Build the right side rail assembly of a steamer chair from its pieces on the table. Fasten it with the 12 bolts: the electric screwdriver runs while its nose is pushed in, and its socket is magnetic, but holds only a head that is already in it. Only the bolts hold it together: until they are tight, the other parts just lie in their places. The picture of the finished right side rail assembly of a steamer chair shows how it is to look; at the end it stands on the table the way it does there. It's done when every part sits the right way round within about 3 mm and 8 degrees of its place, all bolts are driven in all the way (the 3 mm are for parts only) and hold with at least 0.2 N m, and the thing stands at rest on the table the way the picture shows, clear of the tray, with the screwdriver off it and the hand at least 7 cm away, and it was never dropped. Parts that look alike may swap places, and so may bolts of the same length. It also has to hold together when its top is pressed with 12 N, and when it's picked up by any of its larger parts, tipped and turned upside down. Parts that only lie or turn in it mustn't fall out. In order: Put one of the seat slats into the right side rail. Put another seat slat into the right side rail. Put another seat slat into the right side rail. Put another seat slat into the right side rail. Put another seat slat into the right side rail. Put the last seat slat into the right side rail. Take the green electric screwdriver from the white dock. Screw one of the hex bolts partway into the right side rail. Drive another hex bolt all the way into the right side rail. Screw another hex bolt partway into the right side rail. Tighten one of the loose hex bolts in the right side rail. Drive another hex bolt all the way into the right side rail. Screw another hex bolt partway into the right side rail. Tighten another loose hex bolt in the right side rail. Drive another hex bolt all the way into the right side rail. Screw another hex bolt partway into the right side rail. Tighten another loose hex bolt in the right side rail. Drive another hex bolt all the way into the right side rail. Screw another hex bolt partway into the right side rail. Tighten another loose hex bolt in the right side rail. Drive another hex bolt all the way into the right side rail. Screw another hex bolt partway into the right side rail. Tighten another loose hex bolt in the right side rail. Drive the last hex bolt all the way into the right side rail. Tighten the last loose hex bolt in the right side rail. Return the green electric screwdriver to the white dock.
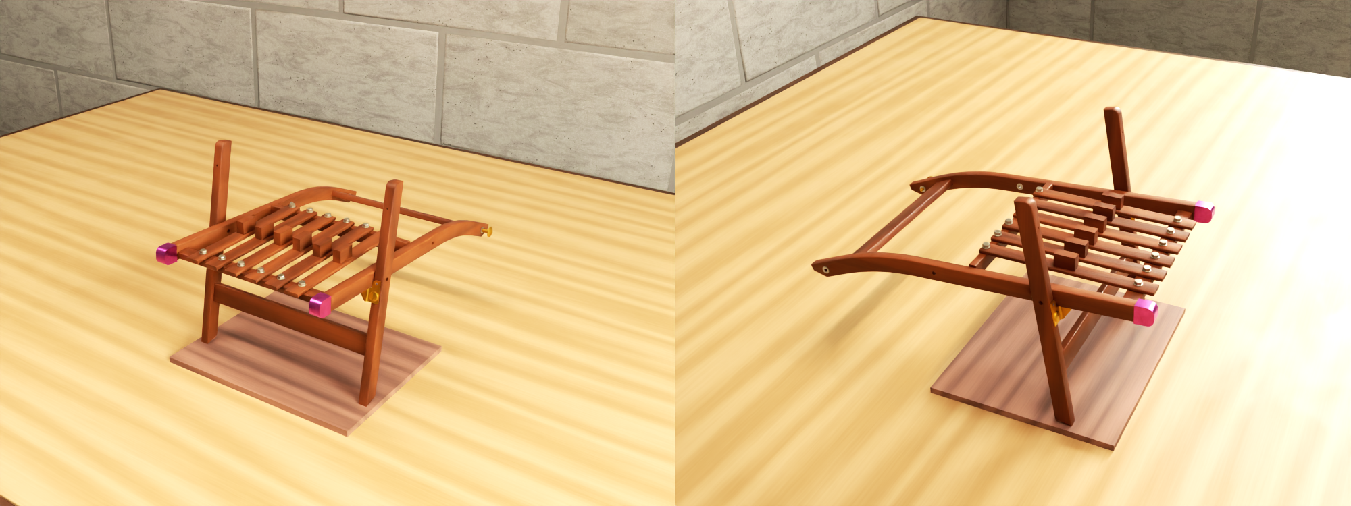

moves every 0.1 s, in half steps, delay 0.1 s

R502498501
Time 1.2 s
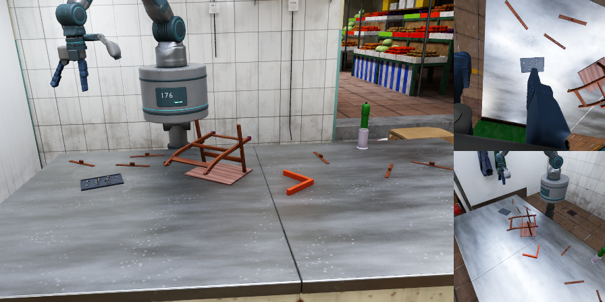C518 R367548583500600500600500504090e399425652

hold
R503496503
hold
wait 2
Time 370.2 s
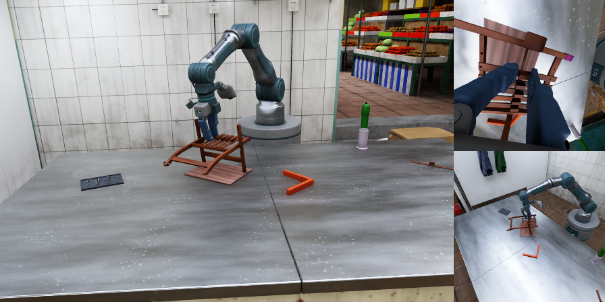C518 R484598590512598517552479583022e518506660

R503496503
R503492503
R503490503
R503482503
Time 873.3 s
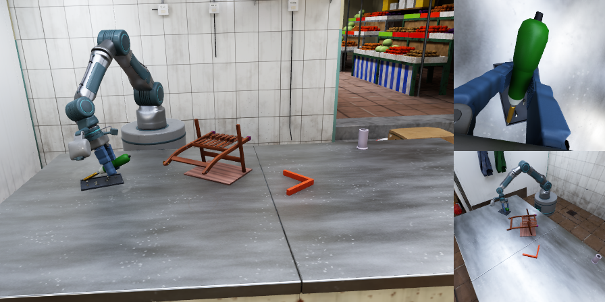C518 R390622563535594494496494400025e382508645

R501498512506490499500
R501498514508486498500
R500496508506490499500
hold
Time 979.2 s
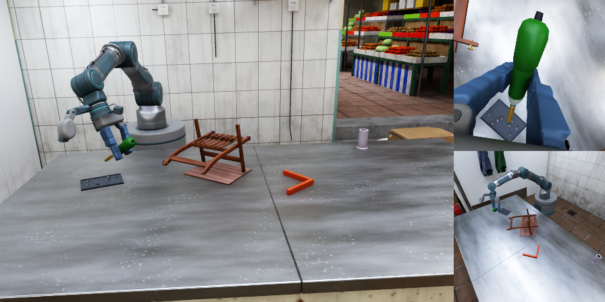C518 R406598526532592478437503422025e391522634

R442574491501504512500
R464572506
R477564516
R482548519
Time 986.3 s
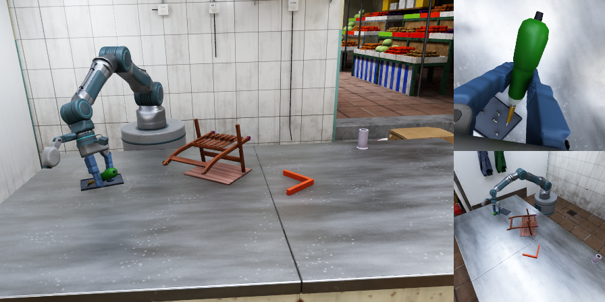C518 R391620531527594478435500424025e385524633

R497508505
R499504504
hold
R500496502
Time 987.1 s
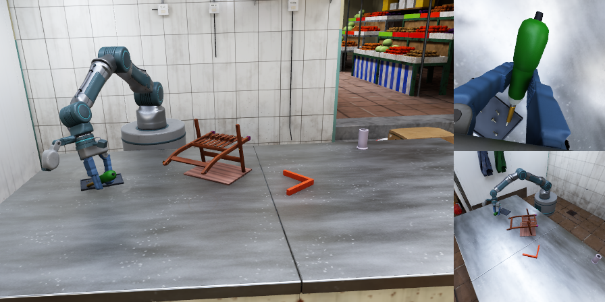C518 R390622531527594478435500424025e384524633

hold
hold
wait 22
R499498502
hold
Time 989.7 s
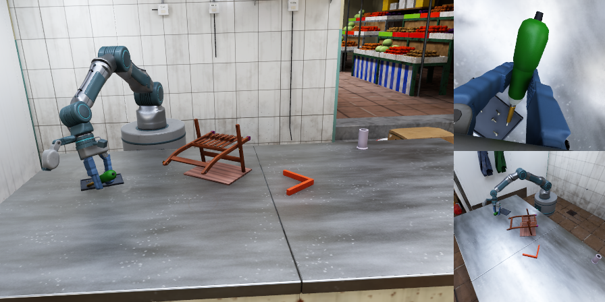C518 R390622532527594477435500424025e384524633

R497498505
hold
R499498504
R499498504
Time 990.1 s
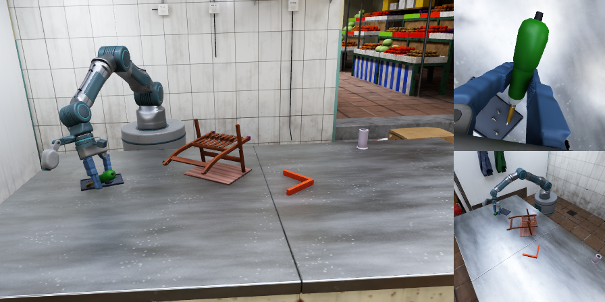C518 R389622532527594477435500424025e384524633

hold
R501496504
R501498504
R499496506
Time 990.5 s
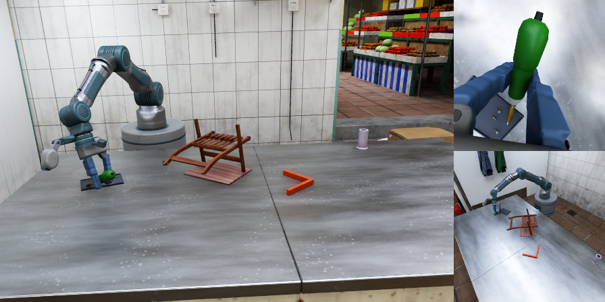C518 R389622533527594478436500424025e384523634

R495498505500504498500
R491498504500506498500
R486498503498510499500
R482496502498512499500
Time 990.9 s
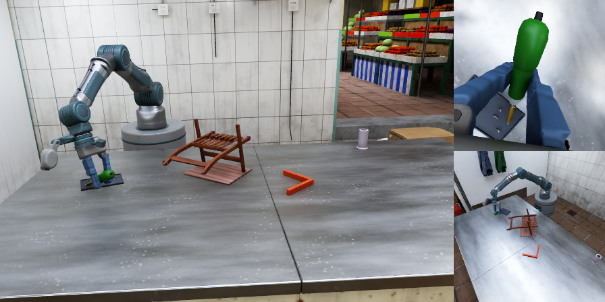C518 R387622533526594477433501425025e383522634

R482496504498510499500
R487498507
R492498510
R492498510
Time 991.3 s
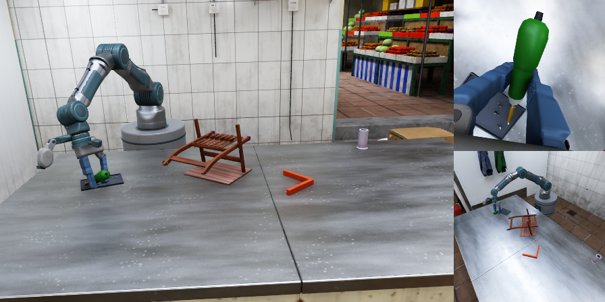C518 R384622534525594475429500429025e382521635

R492496510
R493496512
R497496513498496499500
R500498518500492498500
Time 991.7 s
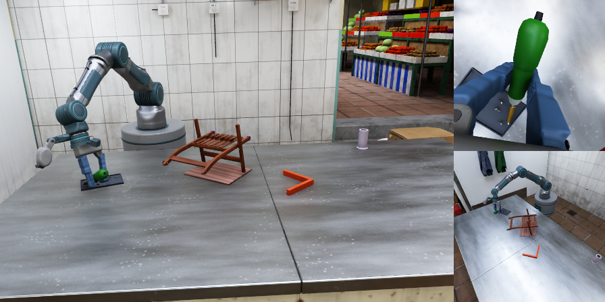C518 R382622536525594475429500429025e381520636

R502498518500490498500
R499498515500492498500
R498498511
hold
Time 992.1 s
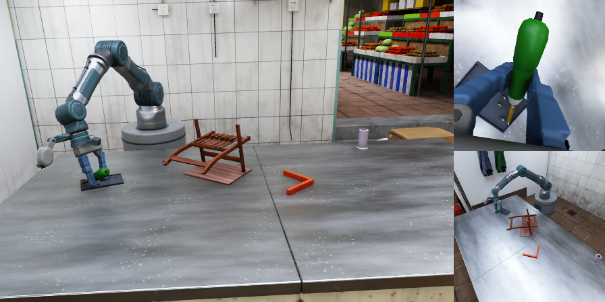C518 R382622539526594477434500425025e381518637

R502496501498500499500
hold
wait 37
R500496502
R491496498498510499500
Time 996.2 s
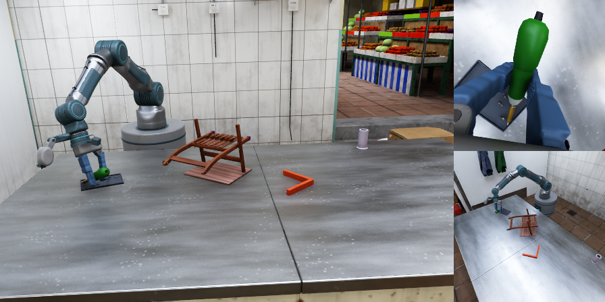C518 R382622539526594477434500425025e381518638

R480496492498520499500
R479496497498518499500
R486498503498510500500
R494498510498504500500
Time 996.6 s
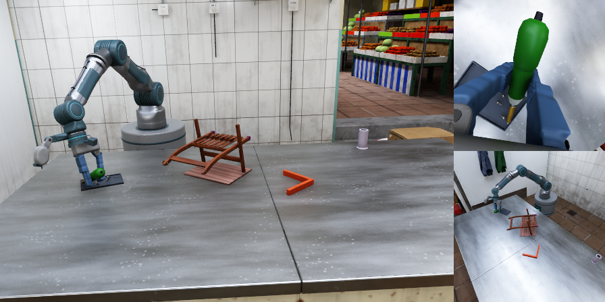C518 R379622538524593474427500432025e380517638

R496498511
R496496511500500498500
R498496511
hold
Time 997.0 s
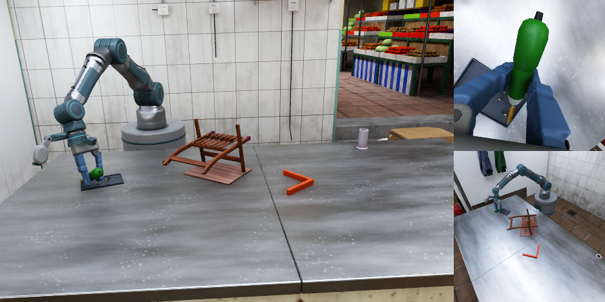C518 R378622540524594474426500433025e379516639

R501496506
hold
R500496502
hold
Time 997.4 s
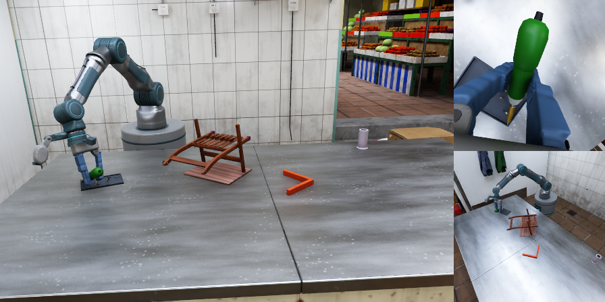C518 R377622541524594474426500433025e379516640

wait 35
R500496502495502503500
R498494500493506506500
R499496502493504506500
hold
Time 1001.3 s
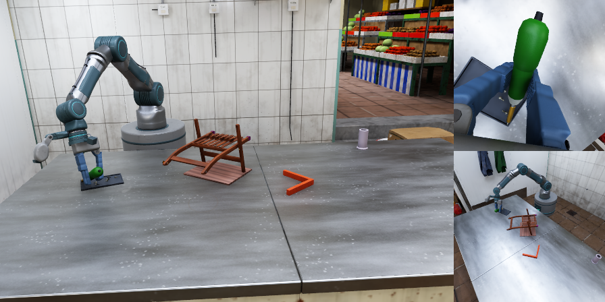C518 R377622541520593470424496435025e380514641

R499498504
R499496504500500498500
R501496506504496493500
R504498507511492485500
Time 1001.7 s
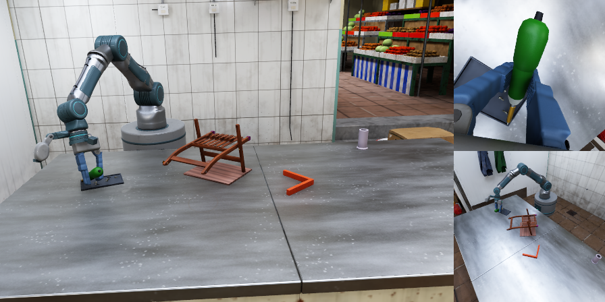C518 R377622541521594472425497434025e380514641

R505500505514490482500
R505500505516488480500
R505498505516488480500
R505498505514488480500
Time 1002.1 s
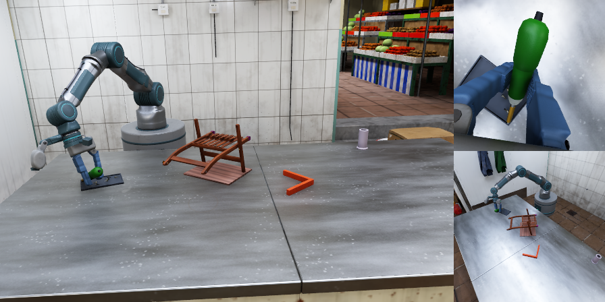C518 R378622542535592485431515429025e376522636

R508498506514488482500
R508498506514488482500
R505498505509492488500
hold
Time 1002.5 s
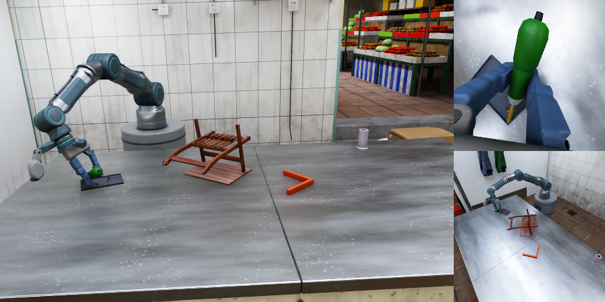C518 R379623543546589497438529427025e373532631

hold
R500496502498500499500
hold
hold
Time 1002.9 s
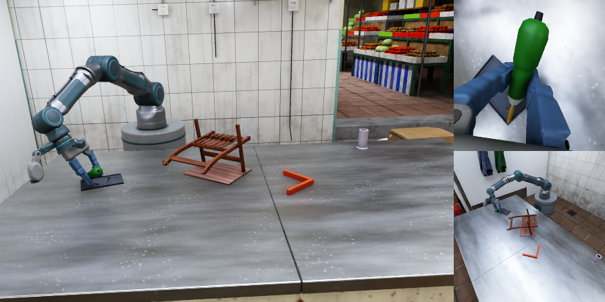C518 R379623543546588497439530427025e372533631

hold
hold
hold
hold
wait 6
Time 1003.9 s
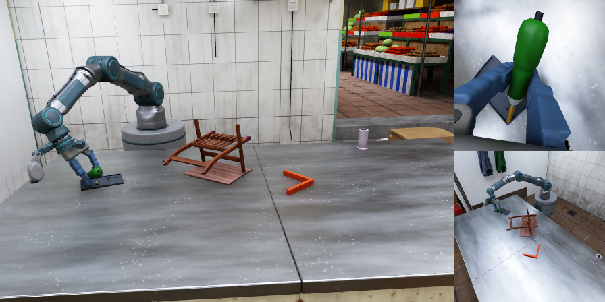C518 R379623543546589497439530427025e372533631

hold
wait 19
R502494501
R506490499
R511484493
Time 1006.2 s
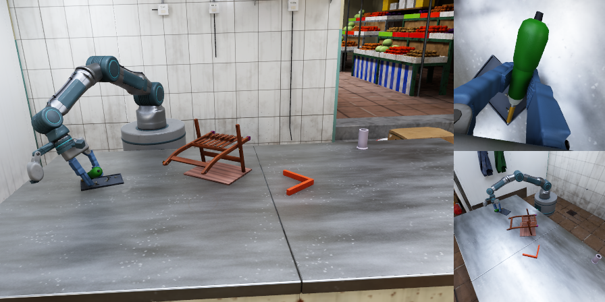C518 R379622542547588497439530427025e372533631

R518478490
R528476489
R535476490
R537476489
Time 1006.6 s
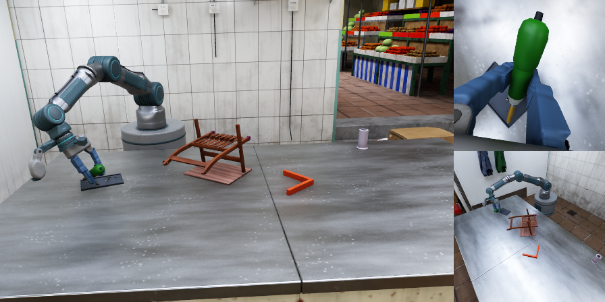C518 R383619540547588497439529426025e374533631

R531478491
R518486496
hold
hold
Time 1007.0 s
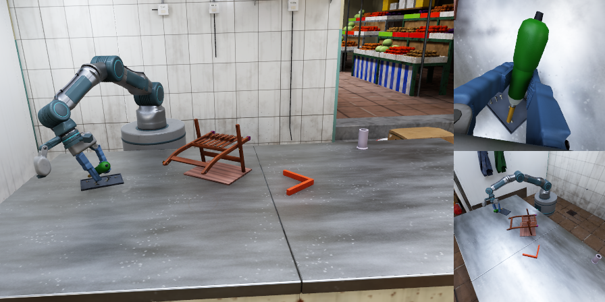C518 R388617538547588497439529426025e377533630

hold
hold
hold
hold
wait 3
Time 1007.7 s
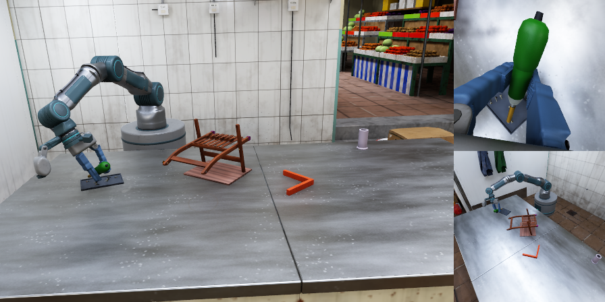C518 R388617538547588497439529426025e377533630

hold
hold
hold
hold
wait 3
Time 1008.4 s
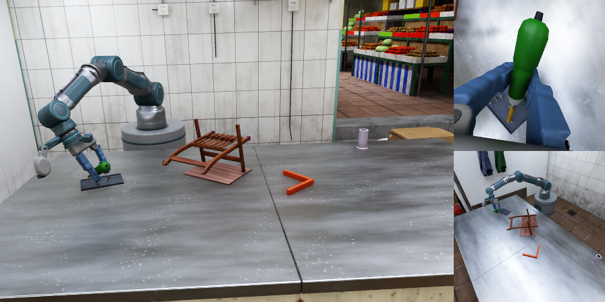C518 R388617538547588497439529426025e377533630

hold
hold
hold
hold
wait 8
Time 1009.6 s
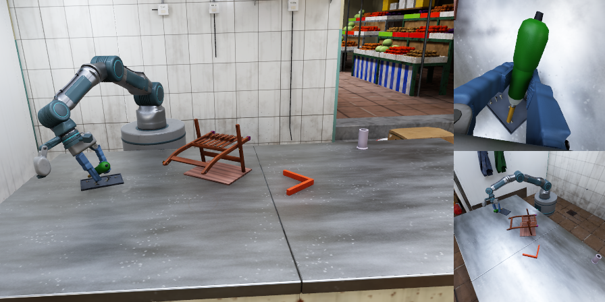C518 R388617538547588497439529426025e377533630

hold
hold
hold
hold
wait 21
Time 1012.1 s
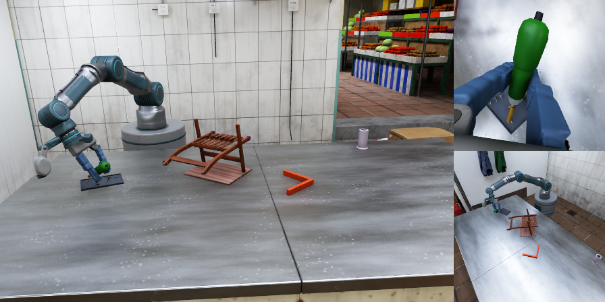C518 R388617538547588497439529426025e377533630

hold
hold
hold
hold
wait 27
